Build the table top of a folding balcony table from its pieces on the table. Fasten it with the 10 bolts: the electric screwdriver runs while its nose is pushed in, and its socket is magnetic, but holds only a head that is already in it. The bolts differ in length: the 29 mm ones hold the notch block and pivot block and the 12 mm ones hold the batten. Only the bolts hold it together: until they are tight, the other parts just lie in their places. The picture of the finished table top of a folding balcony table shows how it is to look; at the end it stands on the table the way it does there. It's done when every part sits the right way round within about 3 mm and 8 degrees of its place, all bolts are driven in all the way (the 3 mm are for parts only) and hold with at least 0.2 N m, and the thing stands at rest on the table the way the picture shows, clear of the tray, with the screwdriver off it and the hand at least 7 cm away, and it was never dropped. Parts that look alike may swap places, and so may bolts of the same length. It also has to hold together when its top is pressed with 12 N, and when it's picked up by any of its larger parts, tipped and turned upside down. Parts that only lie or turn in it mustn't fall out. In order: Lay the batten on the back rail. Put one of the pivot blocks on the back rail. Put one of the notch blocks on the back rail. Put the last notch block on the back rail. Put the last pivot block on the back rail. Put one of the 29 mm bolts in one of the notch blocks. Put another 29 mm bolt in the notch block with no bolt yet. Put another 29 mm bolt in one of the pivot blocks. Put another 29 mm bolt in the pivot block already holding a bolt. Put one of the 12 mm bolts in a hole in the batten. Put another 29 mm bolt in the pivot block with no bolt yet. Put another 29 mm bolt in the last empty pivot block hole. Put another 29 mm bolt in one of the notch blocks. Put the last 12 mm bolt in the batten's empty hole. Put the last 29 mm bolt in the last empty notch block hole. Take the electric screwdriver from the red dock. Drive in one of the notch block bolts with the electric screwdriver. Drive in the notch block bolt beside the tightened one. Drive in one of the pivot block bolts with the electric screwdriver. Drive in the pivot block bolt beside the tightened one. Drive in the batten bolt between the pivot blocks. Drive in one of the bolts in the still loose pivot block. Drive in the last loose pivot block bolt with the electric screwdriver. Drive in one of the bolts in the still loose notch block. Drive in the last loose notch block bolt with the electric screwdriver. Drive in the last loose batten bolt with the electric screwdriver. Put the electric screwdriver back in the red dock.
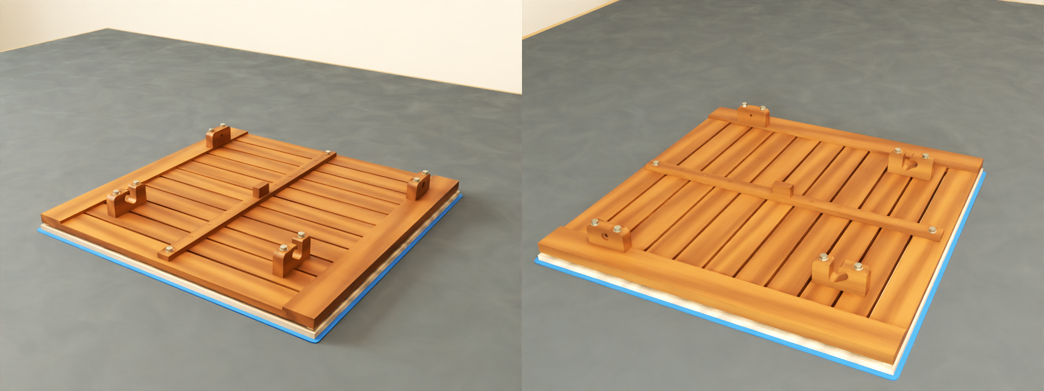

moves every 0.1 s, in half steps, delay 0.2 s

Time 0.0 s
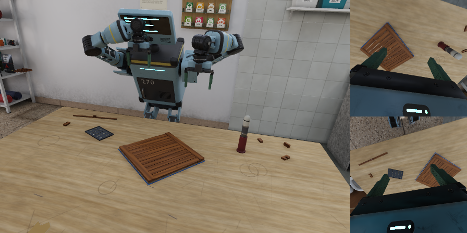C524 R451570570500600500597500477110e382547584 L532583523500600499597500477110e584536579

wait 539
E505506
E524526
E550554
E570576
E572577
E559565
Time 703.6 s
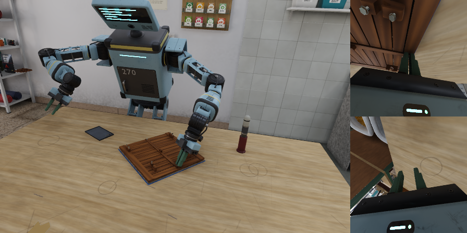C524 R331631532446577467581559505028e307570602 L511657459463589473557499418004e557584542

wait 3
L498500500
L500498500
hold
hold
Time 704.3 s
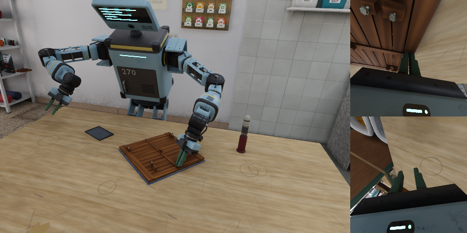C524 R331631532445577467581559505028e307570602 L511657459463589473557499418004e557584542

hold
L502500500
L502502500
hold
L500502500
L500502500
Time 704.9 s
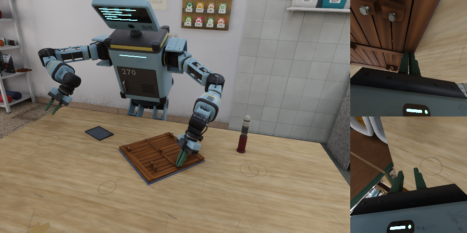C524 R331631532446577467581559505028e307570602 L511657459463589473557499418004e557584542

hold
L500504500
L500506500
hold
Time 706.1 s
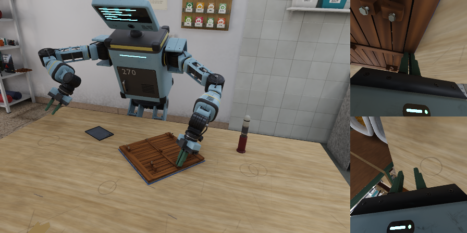C524 R331631532446577467581559505028e307570602 L511657459463589473557499418004e557584542

hold
hold
hold
hold
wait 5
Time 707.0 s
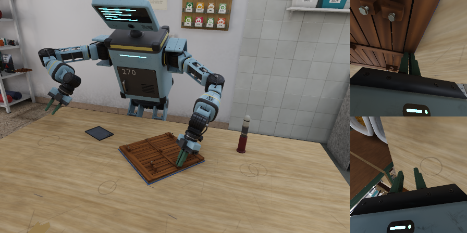C524 R331631532446577467581559505028e307570602 L511657459463589473557499418004e557584542

hold
hold
L500498500
hold
L500500502
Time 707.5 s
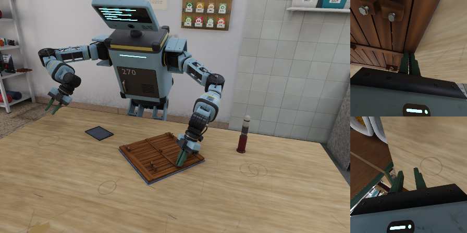C524 R331631532446577467581559505028e307570602 L511657459463589473557499418004e557584542

hold
L500502500
L500504500
hold
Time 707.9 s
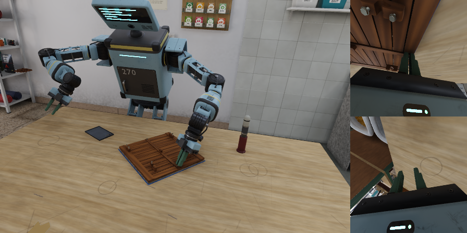C524 R331631532446577467581559505028e307570602 L511657459463589473558499418004e557584542

hold
L500504500
hold
L502506501
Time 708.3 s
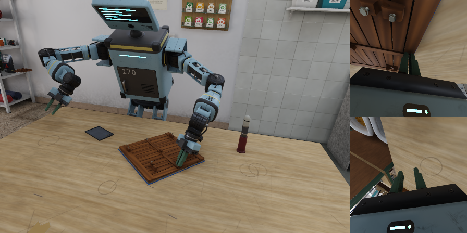C524 R331631532446577467581559505028e307570602 L511657459463589473557499418004e557585542

hold
L500500500500500500500
hold
hold
hold
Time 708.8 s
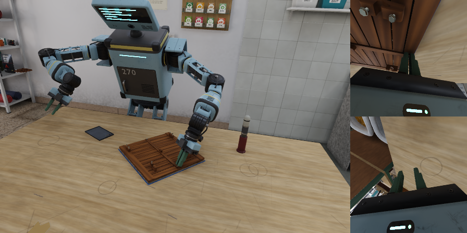C524 R331631532446577467581559505028e307570602 L511657459463589473557499418004e557585542

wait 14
L502500501502500500500
hold
hold
hold
hold
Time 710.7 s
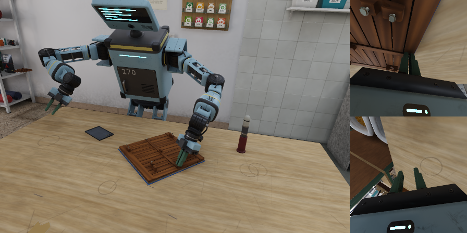C524 R331631532446577467581559505028e307570602 L511657459463589474557500418004e557585542

L502502501
L502504501
hold
hold
L502506501
hold
L500500500500500500500
L502500500
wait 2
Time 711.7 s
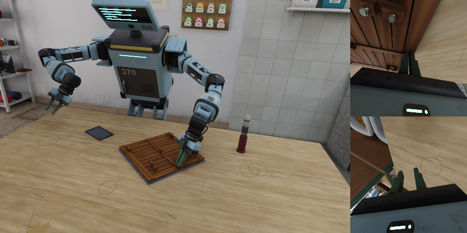C524 R331631532446577467581559505028e307570602 L511657459462589473557500418004e557585542

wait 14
L502500501501498498500
L502498501
hold
hold
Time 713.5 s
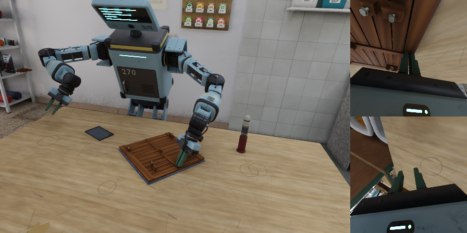C524 R331631532446577467581559505028e307570602 L511657459463589473558500418004e557585542

hold
L502500501
hold
L502502501
hold
L502504501
L504506501
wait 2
L502508501
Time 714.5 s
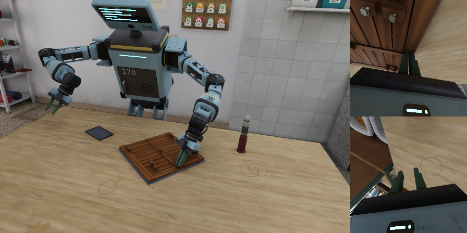C524 R331631533446577467581559505028e307570602 L511657459463589473558500418004e557585542

hold
L500500500500500500500
L502500500
hold
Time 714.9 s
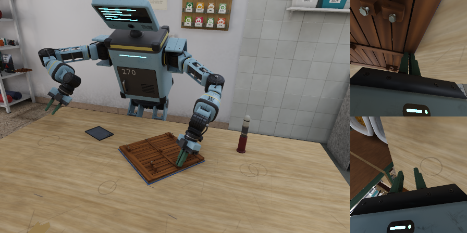C524 R331631533446577467581559505028e307570602 L511657459463589473558500418004e557585542

hold
hold
hold
hold
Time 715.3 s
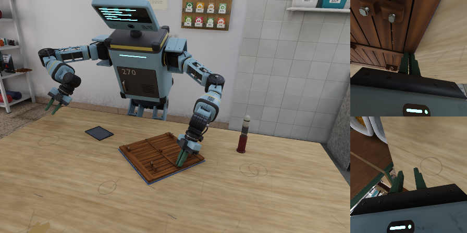C524 R331631532446577467581559505028e307570602 L512657459462589473558500418004e557585542

hold
hold
hold
hold
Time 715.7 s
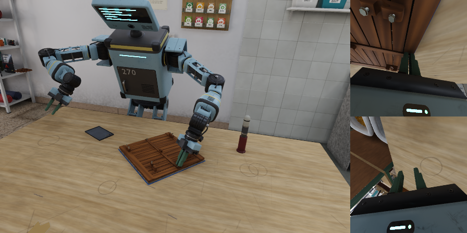C524 R331631532446577467581559505028e307570602 L512657459462589473558500418004e557585542

hold
hold
hold
hold
hold
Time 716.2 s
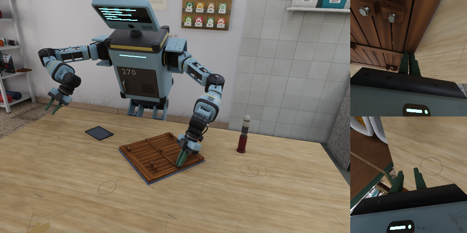C524 R331631532446577467581559505028e307570602 L512657459462589473558500418004e557585542

hold
L502502501501500498500
L502500501
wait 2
L500500502
hold
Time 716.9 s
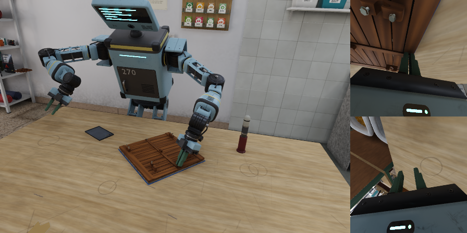C524 R331631532446577467581559505028e307570602 L512657459463589473558500418004e557585542

hold
L500502502
hold
L500504502
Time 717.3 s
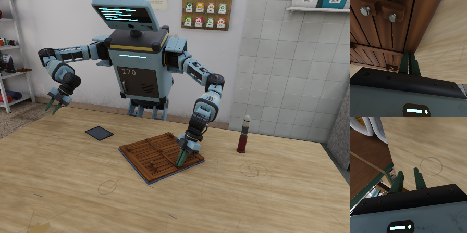C524 R331631532446577467581559505028e307570602 L511657459463589473558500419004e557585542

L500506502
hold
L500500500500500500500
hold
hold
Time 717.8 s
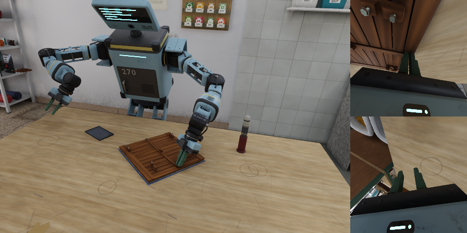C524 R331631533446577467581559505028e307570602 L511657459463589473558499419004e557585542

hold
hold
hold
hold
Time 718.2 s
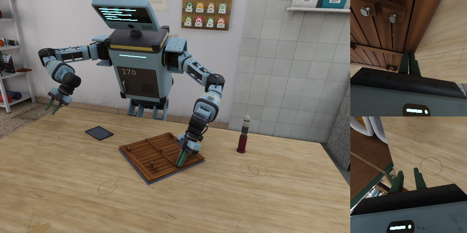C524 R331631532446577467581559505028e307570602 L512657459463589473558499419004e557585542

hold
hold
hold
hold
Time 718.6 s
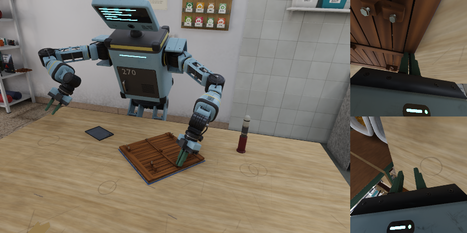C524 R331631532446577467581559505028e307570602 L512657459463589473558499419004e557585542

hold
hold
hold
hold
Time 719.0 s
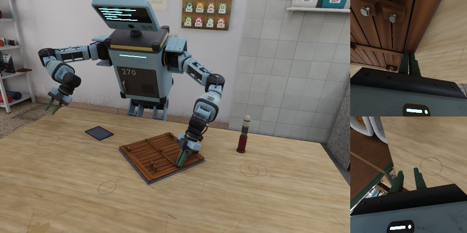C524 R331631532446577467581559505028e307570602 L512657459463589473558499419004e557585542

hold
hold
L500500502
hold
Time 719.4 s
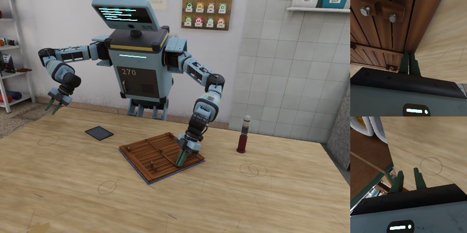C524 R331631532446577467581559505028e307570602 L511657459463589473558499419004e557585542

L502498501501500498500
L500500500
hold
L500502500
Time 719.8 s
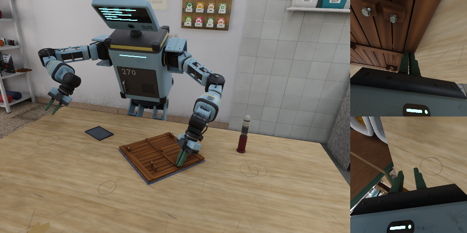C524 R331631532446577467581559505028e307570602 L512657460464589473558499419004e557585542

L502502501
L500504502
L500504500
L500506500
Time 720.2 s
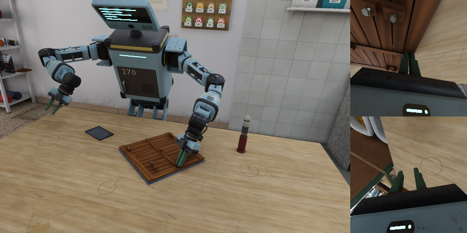C524 R331631532446577467581559505028e307570602 L512657460464589473558499419004e557585542

hold
L500500500500500500500
hold
hold
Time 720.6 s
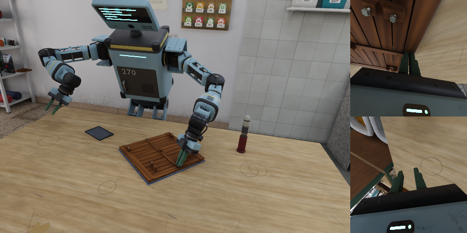C524 R331631533446577467581559505028e307570602 L512657460464589473558499419004e557585542

hold
hold
hold
hold
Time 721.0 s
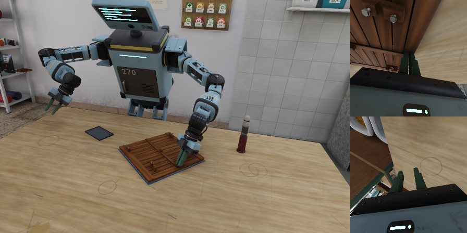C524 R331631532446577467581559505028e307570602 L512657460464589473558499419004e557585542

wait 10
L500500500500500500515
L500500500500500500506
hold
hold
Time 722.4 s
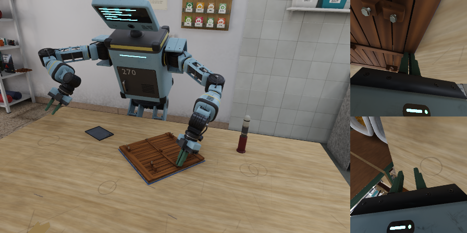C524 R331631532446577467581559505028e307570602 L512657460464589473558499419005e557585542

L500500500500500500504
hold
hold
L500496502
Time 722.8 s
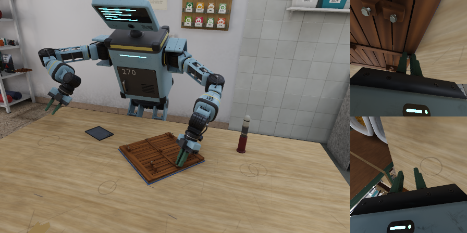C524 R331631532446577467581559505028e307570602 L512657460464589473558499419014e557585542

L503486503500500500503
L505474503
L507466502500500500511
L507468502
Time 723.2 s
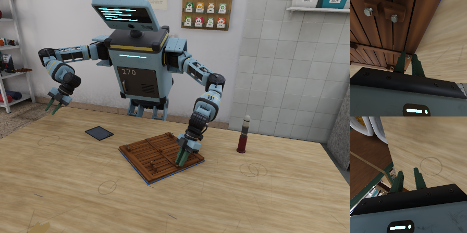C524 R331631532446577467581559505028e307570602 L512656460464589473558499419017e558584543

L504476501
L500488502
hold
hold
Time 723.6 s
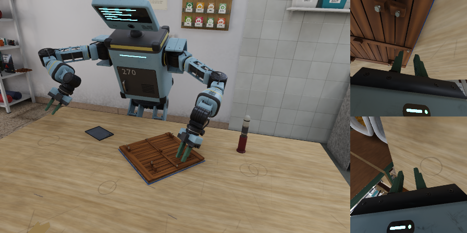C524 R331631532445577467581559505028e307570602 L513649460464589473558499419028e561581544

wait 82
L500498500
L499488502500502500500
L493480506498506499500
L477484516491514496500
L463494524486524495500
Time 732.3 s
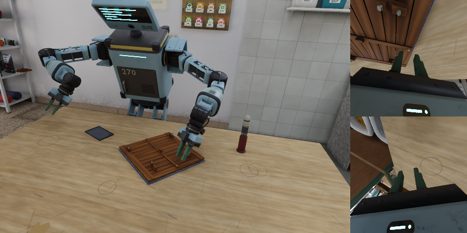C524 R331631532446577467581559505028e307570602 L513648461464589473558499418028e561581544

L457500527484530494500
L458500529482530492500
L458500531482530492500
L461500532482532492500
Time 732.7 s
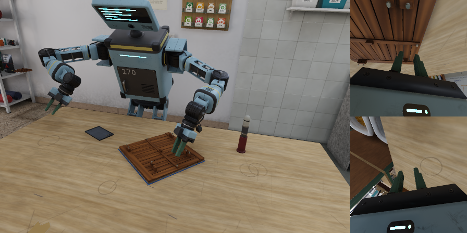C524 R331631532446577467581559505028e307570602 L505646466462588471541487410028e564580546

L460500530482532492500e507494504
L460500530482530492500
L458500529482530492500
L458502529482530492500
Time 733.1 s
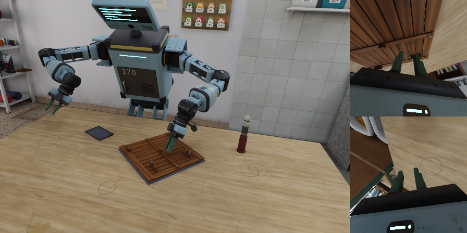C524 R331632532446577467581559505028e307570602 L496646473461586467518472406028e565580548

L460502528483530490500
L459500527481530490500
L459498527481528490500
L460500530481528490500
